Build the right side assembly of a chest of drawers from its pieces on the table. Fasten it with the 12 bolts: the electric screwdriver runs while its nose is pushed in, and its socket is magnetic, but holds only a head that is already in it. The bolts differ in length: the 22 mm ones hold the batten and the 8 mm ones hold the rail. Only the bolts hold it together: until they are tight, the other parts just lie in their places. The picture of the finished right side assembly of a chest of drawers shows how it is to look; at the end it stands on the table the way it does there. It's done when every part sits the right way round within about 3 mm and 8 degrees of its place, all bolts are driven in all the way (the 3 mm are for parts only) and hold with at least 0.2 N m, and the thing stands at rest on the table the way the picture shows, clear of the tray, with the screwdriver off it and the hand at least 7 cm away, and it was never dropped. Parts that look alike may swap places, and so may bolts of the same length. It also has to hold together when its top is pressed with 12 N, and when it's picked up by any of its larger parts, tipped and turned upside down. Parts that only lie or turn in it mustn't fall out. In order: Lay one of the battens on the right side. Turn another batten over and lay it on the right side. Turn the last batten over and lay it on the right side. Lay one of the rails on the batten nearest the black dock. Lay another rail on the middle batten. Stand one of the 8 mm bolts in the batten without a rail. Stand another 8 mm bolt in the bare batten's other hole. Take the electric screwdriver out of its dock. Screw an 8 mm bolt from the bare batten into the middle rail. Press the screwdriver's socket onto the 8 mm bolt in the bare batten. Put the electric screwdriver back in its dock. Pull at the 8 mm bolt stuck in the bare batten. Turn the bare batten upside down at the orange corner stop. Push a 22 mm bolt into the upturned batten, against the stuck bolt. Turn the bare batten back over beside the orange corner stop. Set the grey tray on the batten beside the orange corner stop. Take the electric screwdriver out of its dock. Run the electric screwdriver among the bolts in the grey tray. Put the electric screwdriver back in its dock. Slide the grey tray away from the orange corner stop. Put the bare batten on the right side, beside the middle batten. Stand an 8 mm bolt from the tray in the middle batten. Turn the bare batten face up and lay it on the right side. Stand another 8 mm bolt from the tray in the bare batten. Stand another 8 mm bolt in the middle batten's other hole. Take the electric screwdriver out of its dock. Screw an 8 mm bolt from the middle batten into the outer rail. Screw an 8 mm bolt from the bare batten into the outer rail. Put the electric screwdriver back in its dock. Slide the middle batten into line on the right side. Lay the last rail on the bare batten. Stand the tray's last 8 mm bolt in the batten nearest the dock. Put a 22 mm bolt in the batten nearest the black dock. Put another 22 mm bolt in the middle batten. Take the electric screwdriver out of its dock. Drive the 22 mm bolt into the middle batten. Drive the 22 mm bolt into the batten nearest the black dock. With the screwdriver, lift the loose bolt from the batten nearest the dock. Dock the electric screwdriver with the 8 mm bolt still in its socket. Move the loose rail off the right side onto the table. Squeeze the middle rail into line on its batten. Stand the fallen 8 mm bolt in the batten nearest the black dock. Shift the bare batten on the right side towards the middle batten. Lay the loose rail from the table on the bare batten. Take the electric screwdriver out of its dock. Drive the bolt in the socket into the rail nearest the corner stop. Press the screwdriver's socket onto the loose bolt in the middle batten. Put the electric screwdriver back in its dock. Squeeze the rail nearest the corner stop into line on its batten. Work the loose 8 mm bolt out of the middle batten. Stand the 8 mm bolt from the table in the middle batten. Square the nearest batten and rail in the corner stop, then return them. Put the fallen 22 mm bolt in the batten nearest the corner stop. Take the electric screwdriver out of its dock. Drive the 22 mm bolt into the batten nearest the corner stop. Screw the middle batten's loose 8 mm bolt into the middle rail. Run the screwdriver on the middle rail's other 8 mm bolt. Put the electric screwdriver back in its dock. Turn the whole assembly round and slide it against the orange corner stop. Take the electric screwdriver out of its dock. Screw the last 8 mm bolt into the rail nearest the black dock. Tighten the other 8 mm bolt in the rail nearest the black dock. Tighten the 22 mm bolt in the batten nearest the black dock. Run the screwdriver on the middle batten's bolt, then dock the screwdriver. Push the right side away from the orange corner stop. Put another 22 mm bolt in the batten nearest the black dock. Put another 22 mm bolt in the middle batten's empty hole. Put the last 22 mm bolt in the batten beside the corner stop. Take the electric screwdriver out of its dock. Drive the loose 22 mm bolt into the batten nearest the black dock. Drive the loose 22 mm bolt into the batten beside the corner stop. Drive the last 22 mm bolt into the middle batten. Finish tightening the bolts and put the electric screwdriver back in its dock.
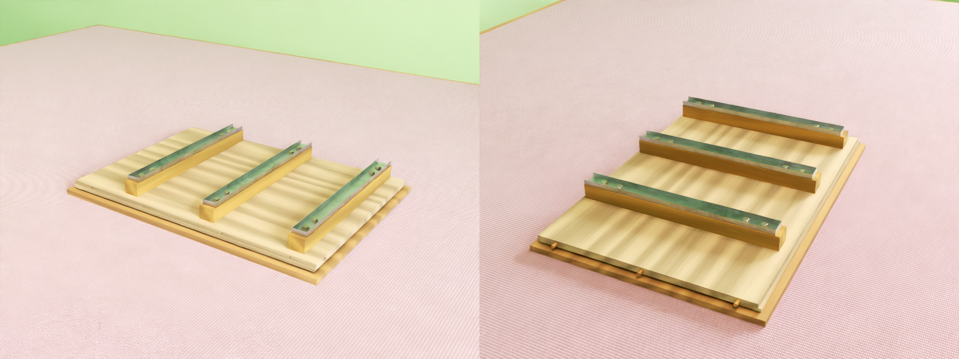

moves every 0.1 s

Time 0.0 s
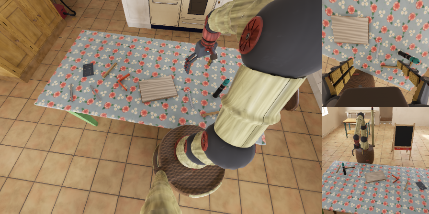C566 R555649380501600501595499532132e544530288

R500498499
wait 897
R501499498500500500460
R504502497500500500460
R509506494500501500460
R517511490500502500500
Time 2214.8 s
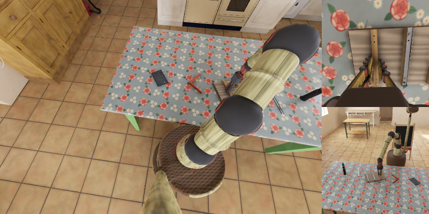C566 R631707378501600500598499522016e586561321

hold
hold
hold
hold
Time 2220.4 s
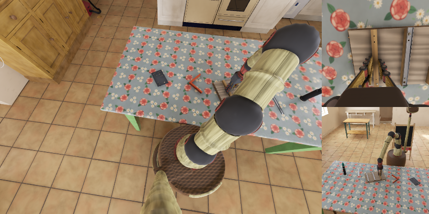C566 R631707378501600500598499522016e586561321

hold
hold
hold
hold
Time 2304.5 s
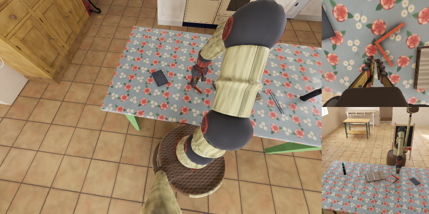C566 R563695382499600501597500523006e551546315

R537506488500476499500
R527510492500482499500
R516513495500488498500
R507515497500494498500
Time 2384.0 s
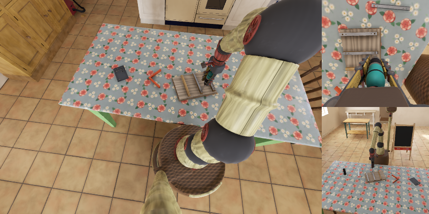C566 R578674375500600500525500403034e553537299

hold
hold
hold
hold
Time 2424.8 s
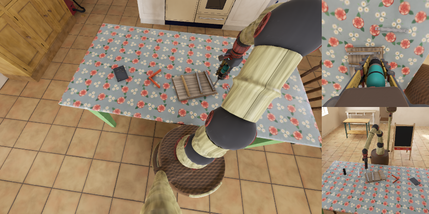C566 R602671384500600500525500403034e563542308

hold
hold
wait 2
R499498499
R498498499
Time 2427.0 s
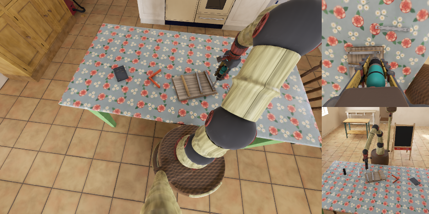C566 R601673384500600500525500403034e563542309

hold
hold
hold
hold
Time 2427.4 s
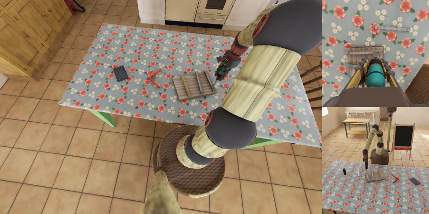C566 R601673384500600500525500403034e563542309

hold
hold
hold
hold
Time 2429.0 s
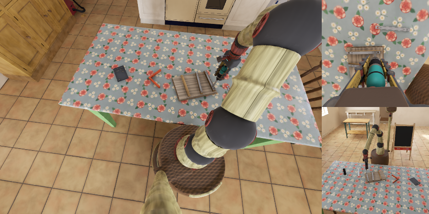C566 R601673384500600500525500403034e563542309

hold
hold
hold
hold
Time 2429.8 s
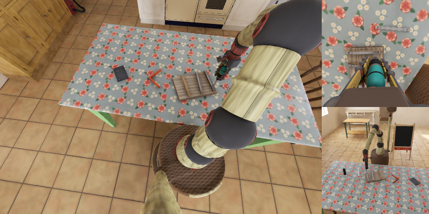C566 R601673384500600500525500403034e563542309

hold
hold
hold
hold
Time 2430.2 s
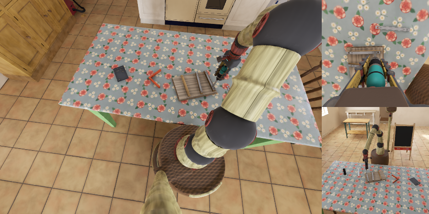C566 R601673384500600500525500403034e563542309

hold
hold
hold
hold
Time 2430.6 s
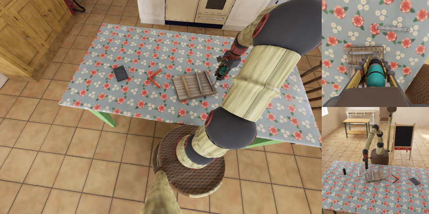C566 R601673384500600500525500403034e563542309

hold
hold
hold
hold
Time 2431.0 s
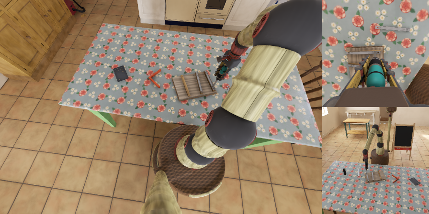C566 R601673384500600500525500403034e563542309

hold
hold
hold
hold
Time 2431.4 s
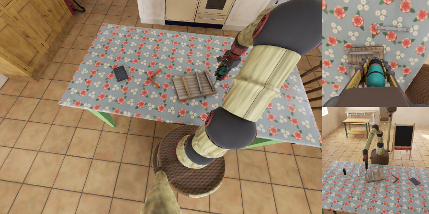C566 R601673384500600500525500403034e563542309

hold
hold
hold
hold
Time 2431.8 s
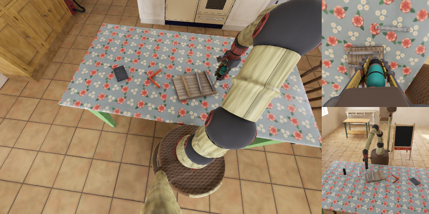C566 R601673384500600500525500403034e563542309

hold
hold
hold
hold
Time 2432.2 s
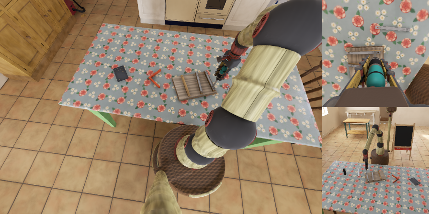C566 R601673384500600500525500403034e563542309

hold
R499498498
R499500498
R499502498
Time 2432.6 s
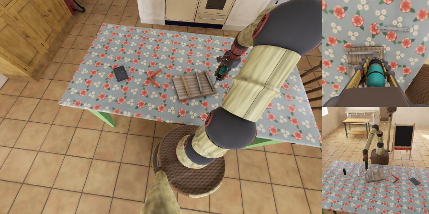C566 R601673384500600500525500403034e563542309

R500504498
hold
R499502498
hold
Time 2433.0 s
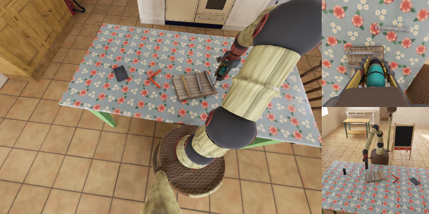C566 R601674385500600500525500403034e564542309

R499503498
hold
hold
hold
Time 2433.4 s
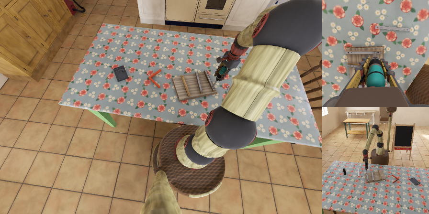C566 R601674385500600500525500403034e564542309

hold
R499503498
hold
hold
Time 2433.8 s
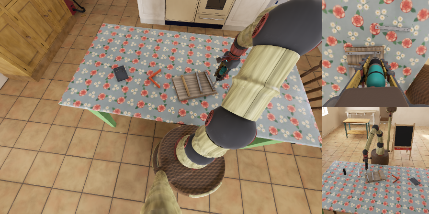C566 R601675385501600500525500403034e564543310

hold
hold
hold
hold
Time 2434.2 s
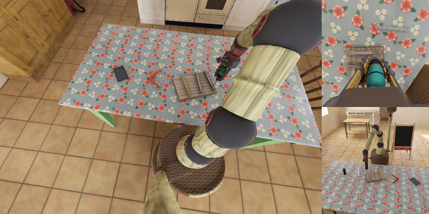C566 R601675385500600500525500403034e564543310

R499503498
hold
R499502498
hold
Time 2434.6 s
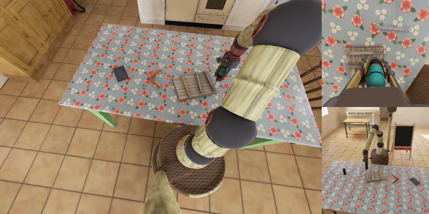C566 R601675385500600500525500403034e564543310

R499502498
R499503498
hold
hold
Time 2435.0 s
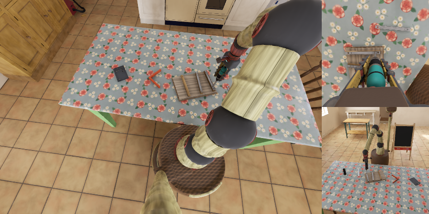C566 R601675385500600500525500403034e564543310

hold
R499503498
hold
hold
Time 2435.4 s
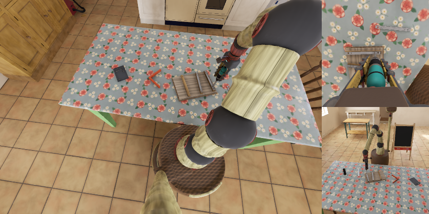C566 R601675385500600500525500403034e564543310

hold
hold
hold
hold
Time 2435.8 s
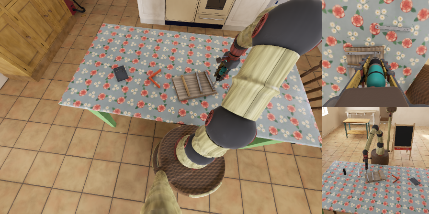C566 R601675385501600500525500403034e564543310

hold
hold
hold
hold
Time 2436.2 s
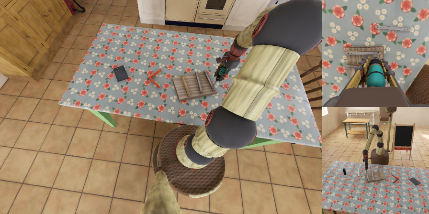C566 R601675385501600500525500403034e564543310

hold
hold
hold
hold
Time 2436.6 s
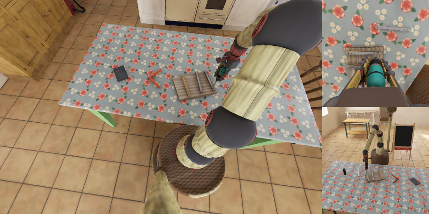C566 R601675385501600500525500403034e564543310

hold
hold
R499502498
R499500498
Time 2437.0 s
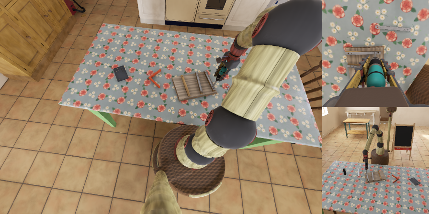C566 R601675385501600500525500403034e564543310

R499498499
hold
hold
R499501499500500500500
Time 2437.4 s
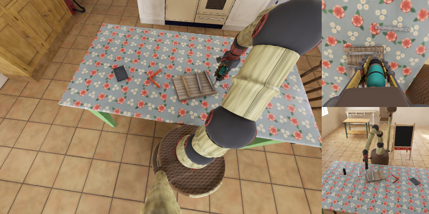C566 R601674385501600500525499403034e564543310

R499500500499500500500
R499501501498500499500
R499501502497500499500
R499501503496500499500
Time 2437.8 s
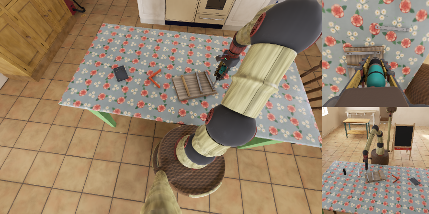C566 R601675386501600496525496403034e564544312

R498501505495500498500
R497501506494500498500
R497501506494500498500
R497502507494500498500
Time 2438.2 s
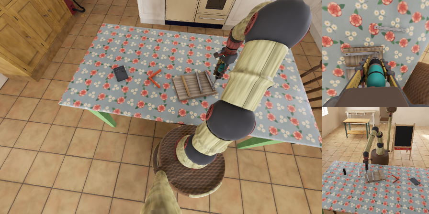C566 R600675389504599486524486404034e564547318

R497502508493499498500
R497502509492499498500
R497503509492500498500
R497503508493500498500
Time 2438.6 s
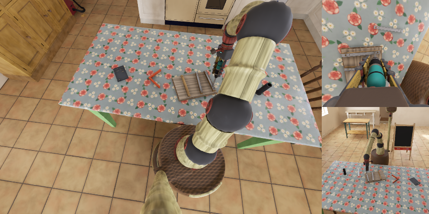C566 R599675393507596473524473407034e564552327

R497503508493500498500
R497504508493500498500
R497504507493500498500
R497503506494500499500
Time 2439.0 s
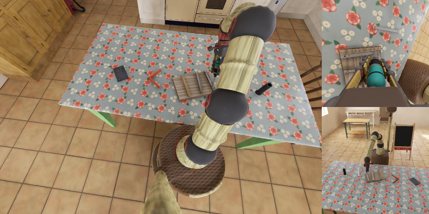C566 R598676397509592463522462410034e564559336

R497504506495499499500
R498504505496499499500
R498503503497500499500
R498502502
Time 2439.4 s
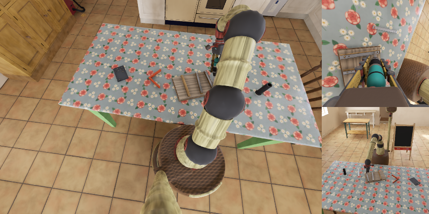C567 R597678399511588454522453414034e564565342

R499501501
R499501501
R498501502
R498501503
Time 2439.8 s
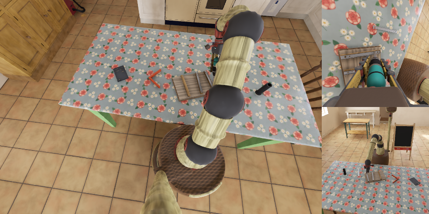C566 R597678400511588454522453414034e564566344

R498500503
R499498503
R499496503
R499492502
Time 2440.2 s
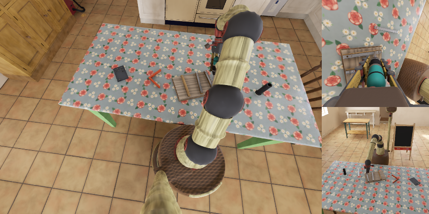C567 R597677402511589455522454414034e564567344

R499487501
R499485500
R499488500
R499493500
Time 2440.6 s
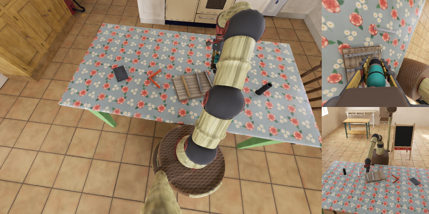C566 R597673403511589456522455414034e563565342

hold
hold
hold
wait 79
R499496499501500500500
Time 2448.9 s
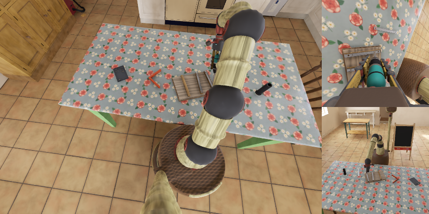C567 R596673402511589456522455414034e563565342

R497494500502500500500
R493492503504500501500
R488490507507500502500
R482489512512501503500
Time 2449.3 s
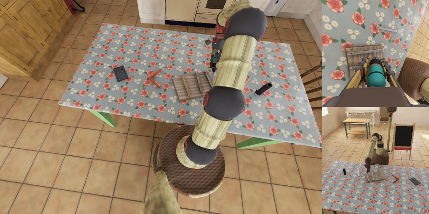C567 R594671404510592461523460411034e562562340

R476490514516501504500
R473491516518501505500
R473493516518501505500
R477497515516501505500
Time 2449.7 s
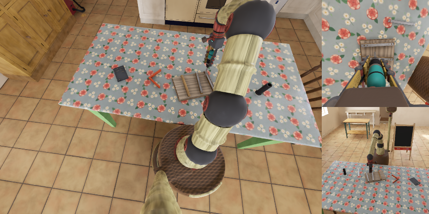C566 R583669411503599484523484404034e558554331

R481501512513501504500
R487504507509501503500
R493503504506500502500
R496502501
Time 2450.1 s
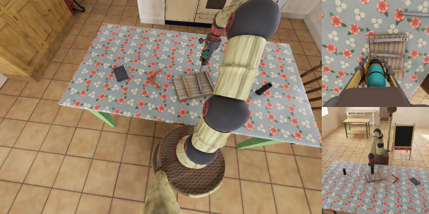C566 R578671415498600498523499403034e557551327

R498500499
hold
hold
R500497499
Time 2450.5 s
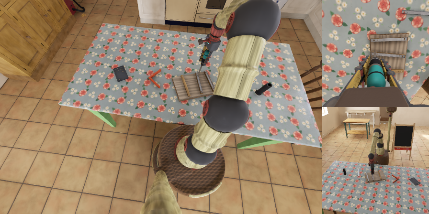C566 R577672416498600499523499403034e557551327

hold
hold
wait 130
R499496499500499500500
R498496499500498500500
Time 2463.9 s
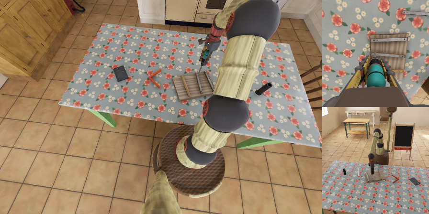C566 R577672416498600499524499403034e557551328

R498496499500497500500
R498497499500496500500
R499496499500496500500
R499496499500496500500
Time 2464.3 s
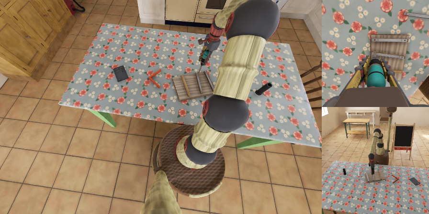C566 R577671416498600498529499404034e557551328

hold
R498497499500499500500
hold
hold
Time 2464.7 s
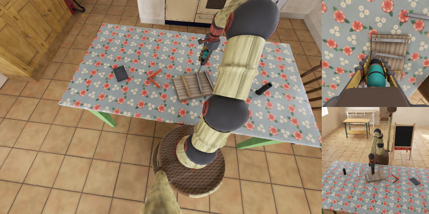C566 R576671416498600498531499405034e556551328

R500497498
hold
hold
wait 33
R498498498
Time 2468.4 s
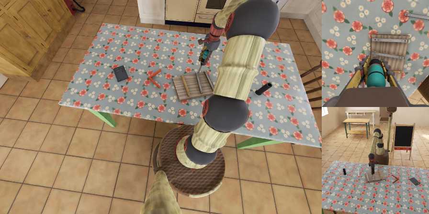C566 R576671416498600498531499405034e556551328

R497499498
R496499498
R496499498
R496500498
